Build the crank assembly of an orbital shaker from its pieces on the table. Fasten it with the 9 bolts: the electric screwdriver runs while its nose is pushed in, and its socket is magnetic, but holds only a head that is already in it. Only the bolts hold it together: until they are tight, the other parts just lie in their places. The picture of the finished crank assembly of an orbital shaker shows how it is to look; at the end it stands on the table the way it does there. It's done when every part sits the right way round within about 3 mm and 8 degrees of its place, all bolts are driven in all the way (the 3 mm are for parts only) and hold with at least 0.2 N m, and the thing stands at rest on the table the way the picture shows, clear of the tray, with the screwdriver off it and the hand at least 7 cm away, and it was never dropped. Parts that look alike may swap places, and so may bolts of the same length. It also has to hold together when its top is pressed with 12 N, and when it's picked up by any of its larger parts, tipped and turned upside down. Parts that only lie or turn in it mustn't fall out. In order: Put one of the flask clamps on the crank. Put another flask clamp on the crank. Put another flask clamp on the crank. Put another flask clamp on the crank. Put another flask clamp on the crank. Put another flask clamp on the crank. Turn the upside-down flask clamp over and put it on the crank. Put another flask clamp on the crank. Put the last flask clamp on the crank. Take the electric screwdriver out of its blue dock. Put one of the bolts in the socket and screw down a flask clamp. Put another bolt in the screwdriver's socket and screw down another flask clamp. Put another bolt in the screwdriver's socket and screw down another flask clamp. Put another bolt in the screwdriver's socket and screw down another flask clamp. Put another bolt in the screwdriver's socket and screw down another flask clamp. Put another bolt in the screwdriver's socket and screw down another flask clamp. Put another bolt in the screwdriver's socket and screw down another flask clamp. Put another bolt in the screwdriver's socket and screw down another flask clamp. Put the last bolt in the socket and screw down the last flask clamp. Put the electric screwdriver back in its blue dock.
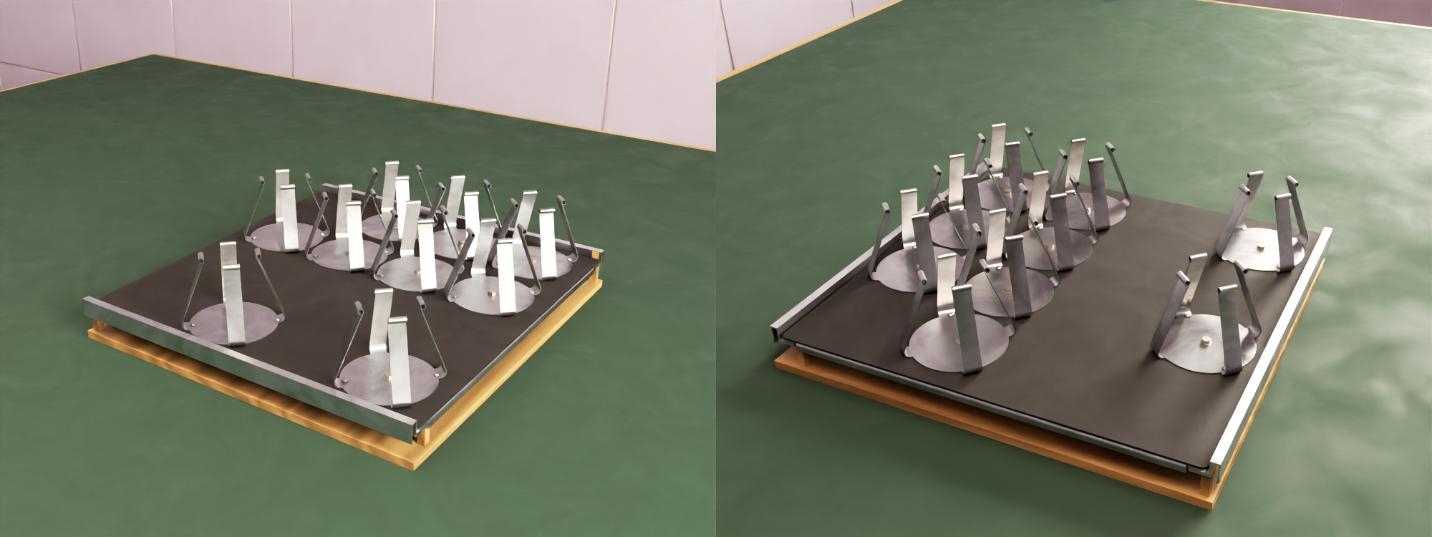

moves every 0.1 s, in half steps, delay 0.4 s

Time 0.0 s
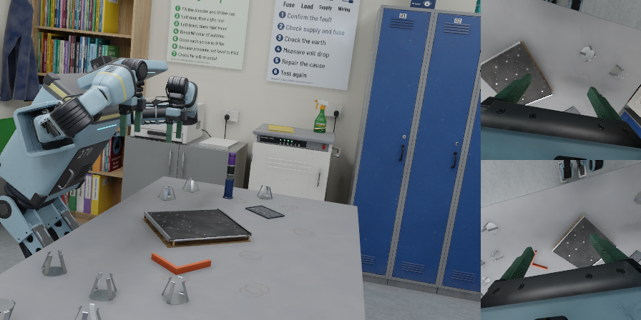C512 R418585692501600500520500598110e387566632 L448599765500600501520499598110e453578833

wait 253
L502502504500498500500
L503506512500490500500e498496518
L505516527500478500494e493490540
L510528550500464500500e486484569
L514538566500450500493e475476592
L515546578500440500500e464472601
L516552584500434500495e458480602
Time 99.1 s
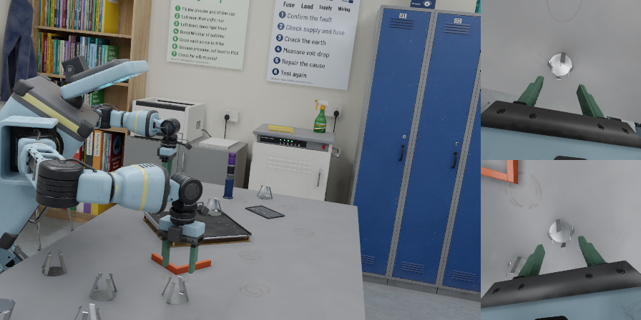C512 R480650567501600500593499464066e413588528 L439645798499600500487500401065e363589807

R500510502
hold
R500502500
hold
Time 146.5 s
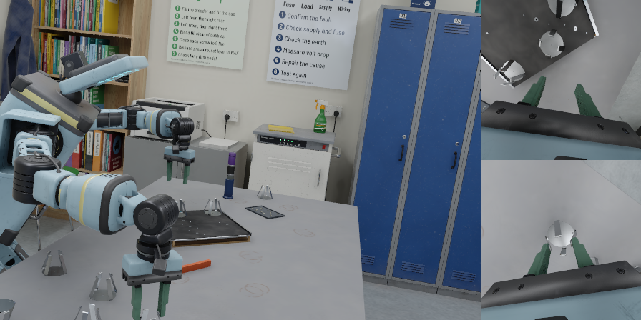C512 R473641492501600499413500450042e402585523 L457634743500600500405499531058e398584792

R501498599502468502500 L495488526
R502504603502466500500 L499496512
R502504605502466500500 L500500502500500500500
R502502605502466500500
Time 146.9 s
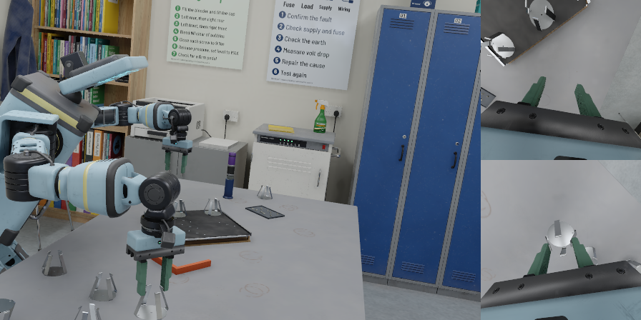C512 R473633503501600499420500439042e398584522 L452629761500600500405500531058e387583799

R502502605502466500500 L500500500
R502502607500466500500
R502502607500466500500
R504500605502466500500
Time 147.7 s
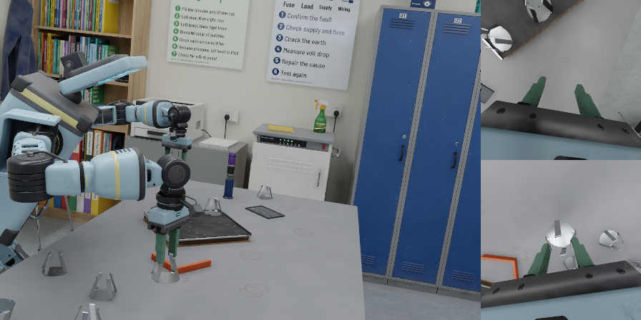C512 R474634548501600499460500408042e401585523 L451627764500600500405500531058e384583800

R501500599502466502500
R503500599502468500500
R500502603500466500500e560498541
R500498603500466500500 Le502502500
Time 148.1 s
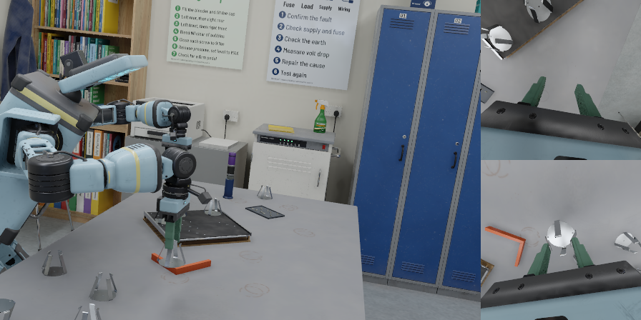C512 R474633570501600499485500401042e411585527 L451627764500600500405499531058e384582800

R500496603500466500500
R504498605502466498500
R504508605502466500500
R502504603500468500500
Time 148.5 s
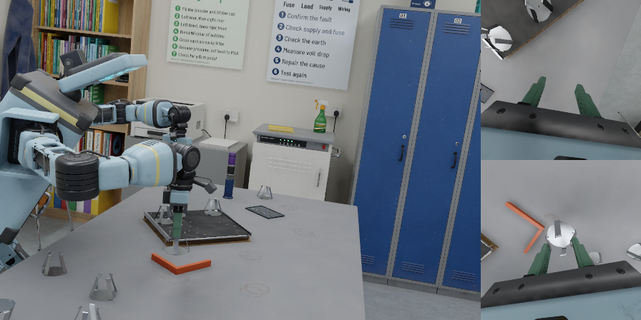C512 R475633592501600500510500401042e423584535 L451627764500600500405500531058e384583800

R500500603500466500500
R500498605500466498500
R502498605502466498500
R504498603502466500500
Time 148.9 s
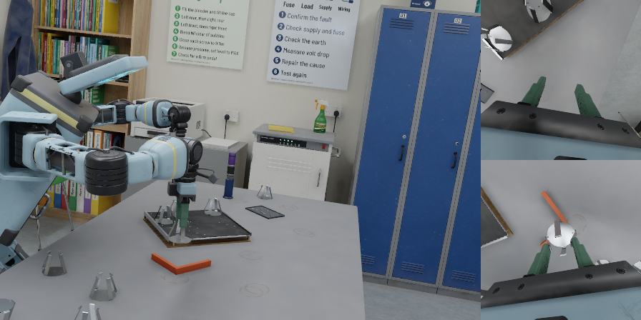C512 R475633615501600500535500406042e436584548 L451627764500600500405500531058e384582800

R506500603500466500500e534494591
R504502605500468500500
R502502607500466498500
R502502603500466498500
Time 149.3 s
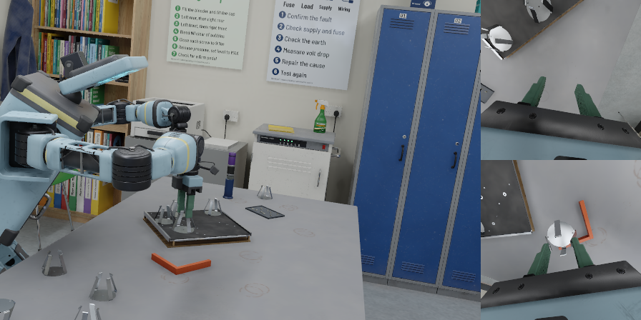C512 R475633637501600500557500418042e447584566 L451627764500600500405500531058e384582800

R502502601502466500500
R498502600502466500500
R497504596500468498500
R496510584500472498500
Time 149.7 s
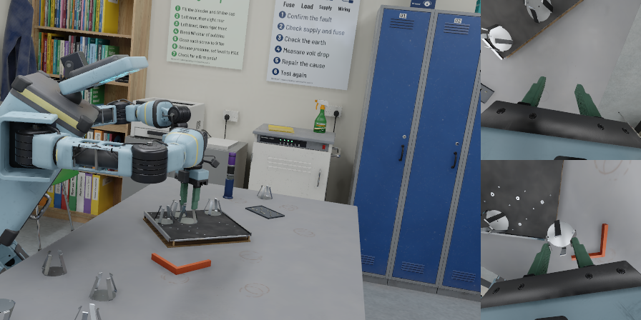C512 R476634660500600500576500435042e454584587 L451627764500600500405500531058e384582801

R498518568500478500500
R501528546502486500500
R501536526502492500500
R499542510
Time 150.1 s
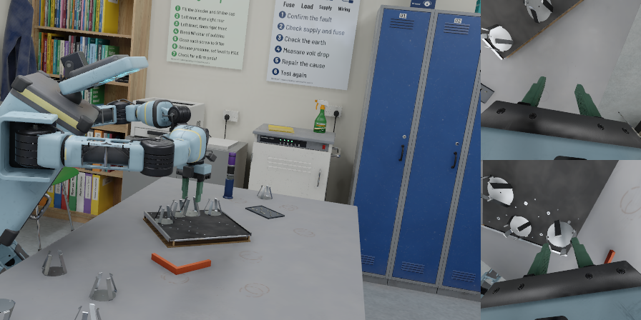C512 R476634682500600500590500456042e455584608 L451627764500600500405500531058e384582801

R496542504
R498538500
R500530500
R502520500
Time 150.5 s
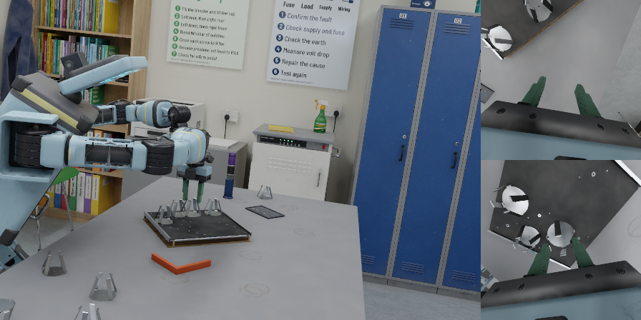C512 R476640693500600501595500467042e453587619 L451627764500600500405500531058e384582801

R500510500
R500504500
hold
hold
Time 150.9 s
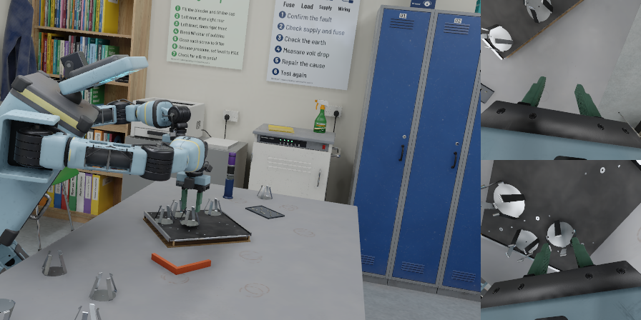C512 R476648693500600501595500468042e453591619 L451627764500600500405500531058e384582801

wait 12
R502500502
R502502502
R502504502
R502506500
R500506500
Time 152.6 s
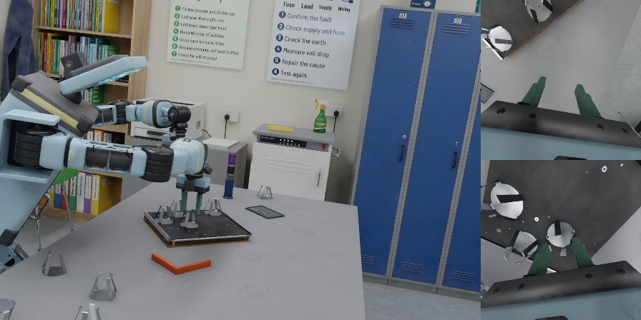C512 R476649693500600501595500468042e453592619 L451627764500600500405500531058e384582801

hold
R500506498
hold
hold
